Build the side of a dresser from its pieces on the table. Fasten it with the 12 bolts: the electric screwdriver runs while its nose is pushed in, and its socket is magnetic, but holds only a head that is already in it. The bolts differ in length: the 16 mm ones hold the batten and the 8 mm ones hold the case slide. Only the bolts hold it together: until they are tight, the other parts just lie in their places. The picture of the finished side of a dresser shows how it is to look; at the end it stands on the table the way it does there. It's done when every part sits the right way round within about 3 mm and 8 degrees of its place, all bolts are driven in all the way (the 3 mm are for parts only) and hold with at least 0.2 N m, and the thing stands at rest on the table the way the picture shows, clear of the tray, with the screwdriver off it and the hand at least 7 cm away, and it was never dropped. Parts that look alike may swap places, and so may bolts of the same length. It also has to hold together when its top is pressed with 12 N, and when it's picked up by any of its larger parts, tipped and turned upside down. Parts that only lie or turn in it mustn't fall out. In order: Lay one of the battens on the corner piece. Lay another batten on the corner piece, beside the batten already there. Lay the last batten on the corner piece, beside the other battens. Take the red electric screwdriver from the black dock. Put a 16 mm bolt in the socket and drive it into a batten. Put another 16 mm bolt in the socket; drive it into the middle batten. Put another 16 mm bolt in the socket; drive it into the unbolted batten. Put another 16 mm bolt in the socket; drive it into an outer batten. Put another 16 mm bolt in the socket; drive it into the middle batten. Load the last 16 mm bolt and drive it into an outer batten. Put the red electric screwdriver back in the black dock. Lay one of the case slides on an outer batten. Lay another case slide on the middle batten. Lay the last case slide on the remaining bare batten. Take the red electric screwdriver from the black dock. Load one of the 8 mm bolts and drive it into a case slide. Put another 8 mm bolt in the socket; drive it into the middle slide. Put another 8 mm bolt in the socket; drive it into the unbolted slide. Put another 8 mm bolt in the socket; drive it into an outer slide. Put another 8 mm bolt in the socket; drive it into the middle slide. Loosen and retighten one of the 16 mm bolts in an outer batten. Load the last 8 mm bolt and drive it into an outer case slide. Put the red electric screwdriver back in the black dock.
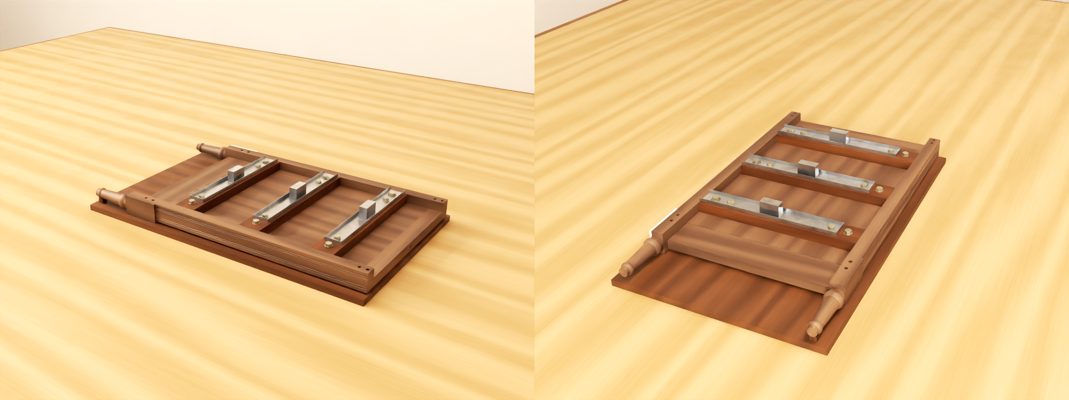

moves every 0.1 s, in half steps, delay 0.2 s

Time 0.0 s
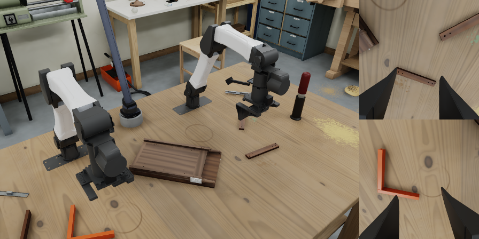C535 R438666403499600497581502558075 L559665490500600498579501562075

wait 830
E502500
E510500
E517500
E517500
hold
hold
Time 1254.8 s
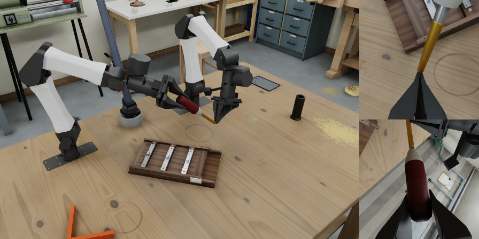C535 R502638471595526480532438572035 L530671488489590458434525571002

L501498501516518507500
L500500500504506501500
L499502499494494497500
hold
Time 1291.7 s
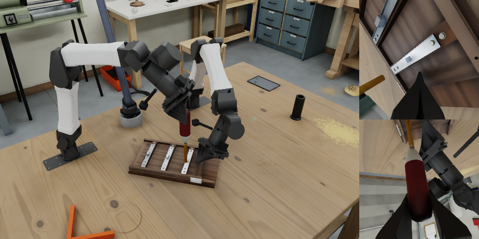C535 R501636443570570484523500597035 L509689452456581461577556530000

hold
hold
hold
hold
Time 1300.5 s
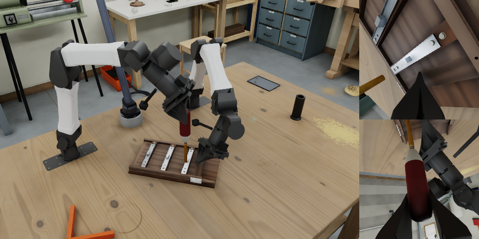C535 R501636444570570484522500597035 L509689452456581461577556530000

hold
hold
hold
hold
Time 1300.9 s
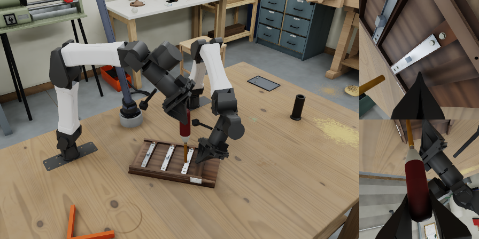C535 R501636444570570484522500597035 L509689452456581461577556530000

hold
hold
hold
hold
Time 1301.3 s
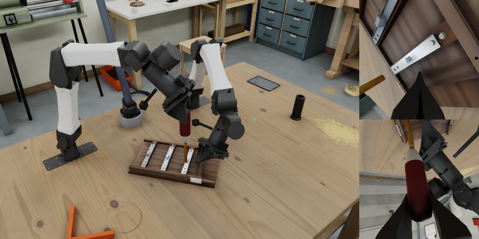C535 R501636444570570484522500597035 L509689452456581461577556530000

hold
hold
hold
hold
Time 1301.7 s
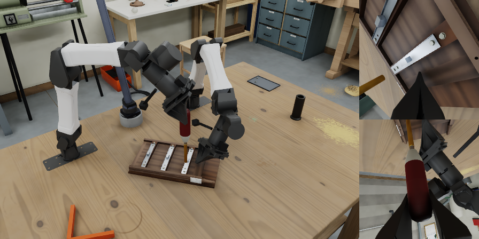C535 R501636444570570484522500597035 L509689452456581461577556530000

hold
R511482497497502492500 L504510501501500496500
R511476500498504490500 L503506500
R510466504503508483500 L503498500
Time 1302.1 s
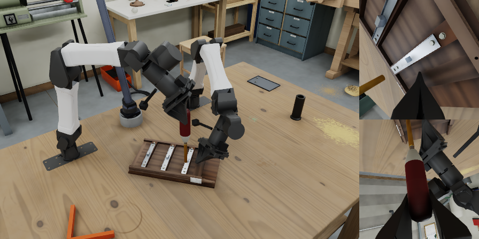C535 R501636444570570484523500597035 L509689452456581461577556530000

R507456513508514474500 L506486497500500497500
R505448521515520464500 L513472496499496499500
R501444534523526453500 L530462498500492497500
R494444541530530443500 L557464505501486496500
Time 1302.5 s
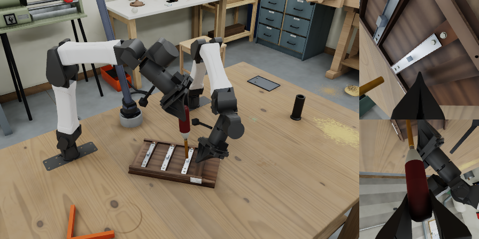C535 R500633446573566482529494596035 L509688452457582461578555530000

R481446546539532437500 L591476516504480493500
R474450544541530434500 L611488527506474491500
R471454539540524439500 L615494534507472493500
R474456530535516447500 L614496541507472493500
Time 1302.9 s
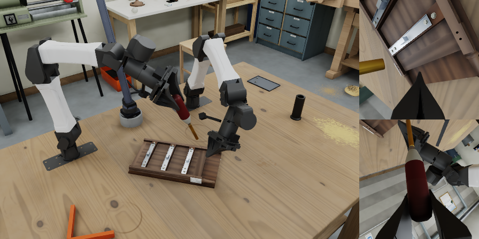C535 R496627454586546479540464584035 L521682453463583458576553538000

R482460521525510457500 L611498549507474493500
R490464513516508466500 L608500555507474493500
L604504559507472493500
L597506564508472494500
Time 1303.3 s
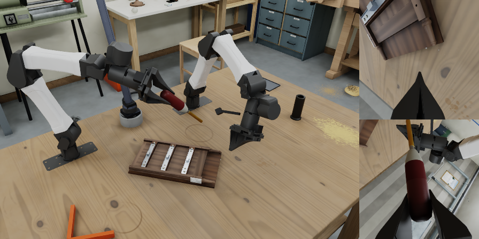C535 R489626459593528477536439571035 L543682461475586456569547554000

L593506574510472496500
L588504582510474496500
L583500586510474496500
L579498588510474496500
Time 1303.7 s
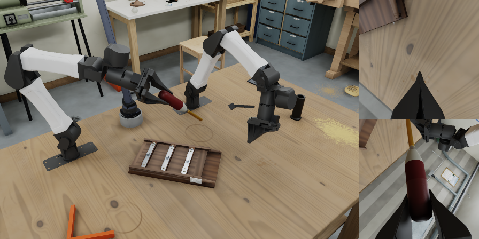C535 R488626460593527477536437569035 L562683474487589457559542569000

L575498592508474497500
L568498597510474498500
L564496601510474498500
L560494605511474500500
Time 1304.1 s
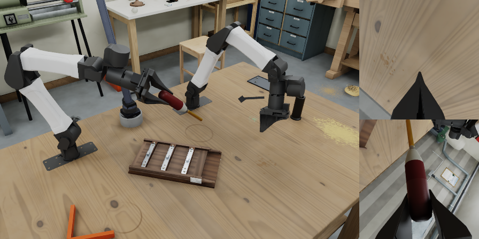C535 R488626460593527477536437569035 L577683490496592460547537580000

L560490611511472500500
L555490612511472500500
L553494610511472500500
L550500604510472501514
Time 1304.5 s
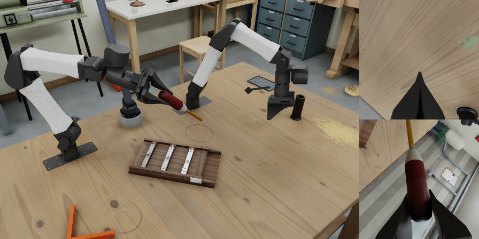C535 R488626460593527477536437569035 L588681510503594467532531590000

L548504603511470503506
L547504601511470503505
L545506603511472503500
L541508607511472503500
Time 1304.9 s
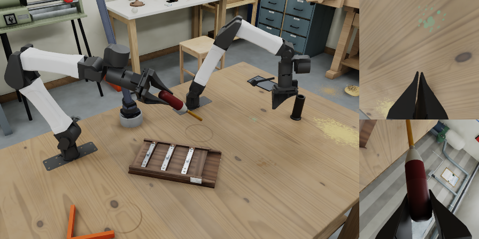C535 R488626460593527477536437569035 L598681530508596474514525596004

L533506610510472504500
L524504616510470504504
L517504617510470504500
L509504617510472507500
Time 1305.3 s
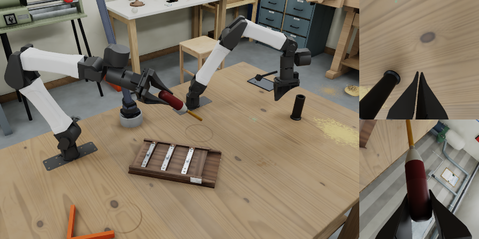C535 R488626460593527477536437569035 L606683550510598482495518598007

L503502617510472507500
L493502619510472507503
L485506622510470507500
L476510622509470508500
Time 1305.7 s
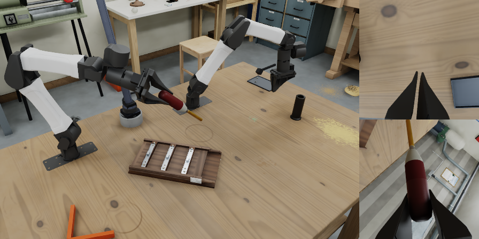C535 R488626460593527477536437569035 L608684573509599490475512596009

L469510621509470508500
L466508615506472508500
L466510607506474508500
L469514587504478507506
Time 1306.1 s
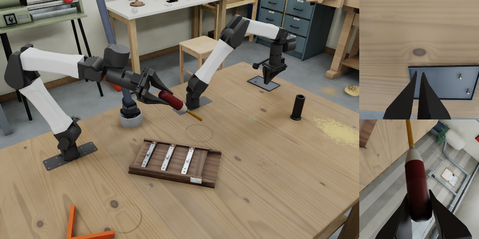C535 R488626460593527477536437569035 L603686596505600497456505590010

L474518564504484504500
L479520541503492503497
L488520521
L494516509
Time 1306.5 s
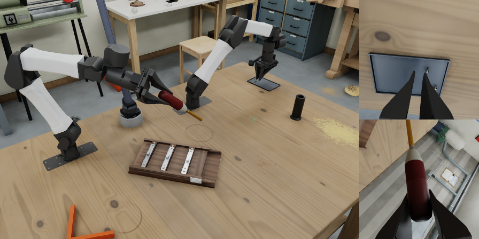C535 R488626460593527477536437569035 L598689611502600500445501583016

L497510503
hold
hold
hold
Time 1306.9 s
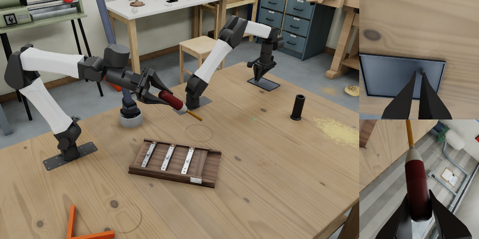C535 R488626460593527477536437569035 L597692612501600501444500583012

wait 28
L500504506
L499508510
L497508509
L499510507
L499510504
